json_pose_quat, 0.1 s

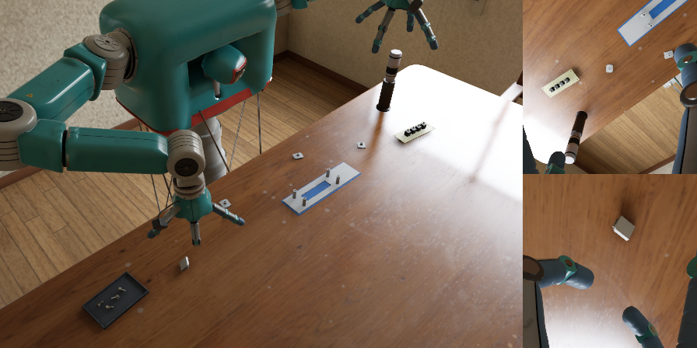R 396 -320 105, -1 0 -100, -83 57 1, 37, tips 0 -26 112, 92 0 112, 0 25 111, -96 0 109. L 462 227 384, 0 1 -100, 3 -100 -1, 126, tips 0 73 123, 96 0 108, 0 -73 123, -96 0 108. Base. Camera 917 -643 816, -52 52 -67, 70 71 1
{"right": {"position": [0.396, -0.320, 0.105], "rotation": [0.003, 0.466, -0.885, -0.003], "gripper": 0.037, "thumb": [0.000, -0.026, 0.112], "index": [0.092, 0.000, 0.112], "middle": [0.000, 0.025, 0.111], "ring": [-0.096, 0.000, 0.109]}, "left": {"position": [0.462, 0.227, 0.384], "rotation": [0.005, -1.000, -0.013, 0.000], "gripper": 0.126, "thumb": [0.000, 0.073, 0.123], "index": [0.096, 0.000, 0.108], "middle": [0.000, -0.073, 0.123], "ring": [-0.096, 0.000, 0.108]}, "base": [0.000, 0.000, 0.000]}

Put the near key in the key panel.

{"right": {"position": [0.392, -0.337, 0.063], "rotation": [0.003, 0.510, -0.860, 0.000], "gripper": 0.017, "thumb": [0.000, -0.018, 0.108], "index": [0.093, 0.000, 0.111], "middle": [0.000, 0.005, 0.099], "ring": [-0.093, 0.000, 0.112]}, "left": {"index": [0.097, 0.000, 0.108], "ring": [-0.097, 0.000, 0.108]}, "base": [0.000, 0.000, -0.001]}
